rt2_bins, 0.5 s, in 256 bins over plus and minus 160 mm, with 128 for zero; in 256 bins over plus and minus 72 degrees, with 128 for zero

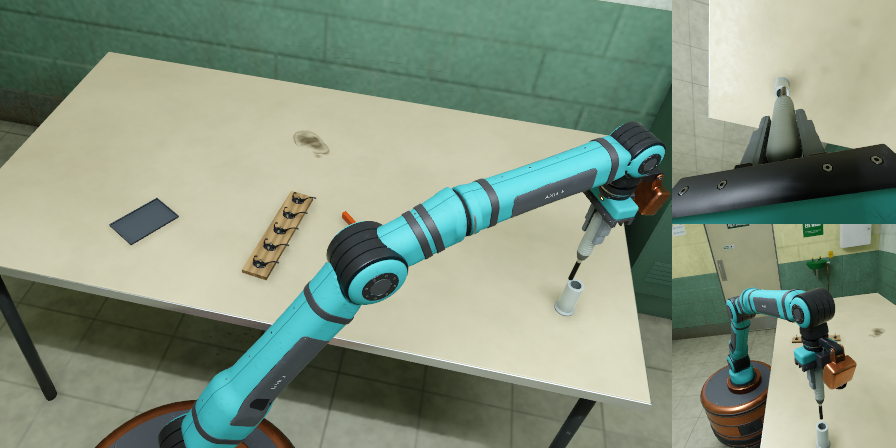R 818 -467 258, 1 0 -100, 61 79 1, 30. Base. Camera -300 -555 1199, 59 39 -71, 60 -80 5

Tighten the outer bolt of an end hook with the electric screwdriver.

0 83 206 132 128 128 135 252 128 128 128
